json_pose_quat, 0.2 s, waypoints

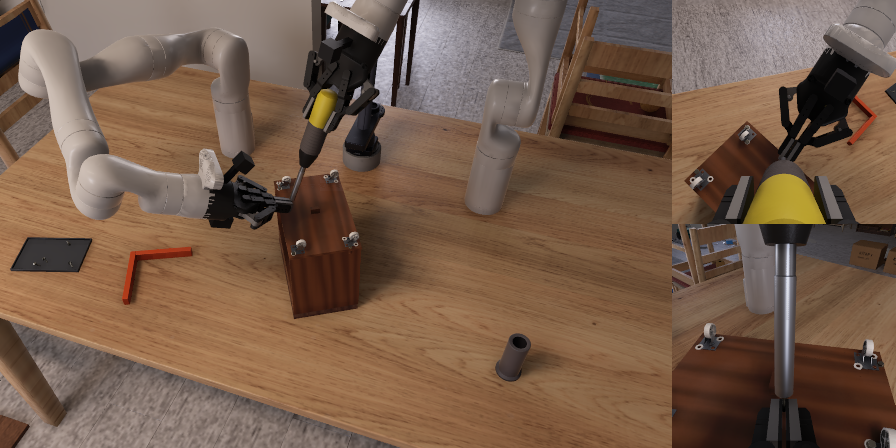R 455 -31 236, -58 69 -43, 77 64 0, 2. L 400 38 419, 48 -33 -81, -32 -93 19, 37. Camera 1150 309 967, -67 -22 -71, -32 95 1
{"right": {"position": [0.455, -0.031, 0.236], "rotation": [0.483, -0.357, -0.767, -0.226], "gripper": 0.002}, "left": {"position": [0.400, 0.038, 0.419], "rotation": [0.140, 0.942, -0.128, 0.276], "gripper": 0.037}}

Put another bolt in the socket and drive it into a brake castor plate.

{"right": {"position": [0.454, -0.030, 0.241], "rotation": [0.482, -0.358, -0.767, -0.226], "gripper": 0.000}, "left": {"position": [0.400, 0.038, 0.420], "rotation": [0.138, 0.942, -0.136, 0.273], "gripper": 0.025}}
